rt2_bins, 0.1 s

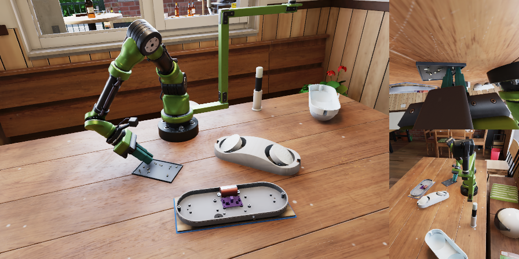R 178 -155 21, 13 66 -74, -98 19 0, 10. Camera 967 -203 556, -84 24 -49, 30 95 -5

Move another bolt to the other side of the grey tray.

0 128 128 128 128 128 128 237
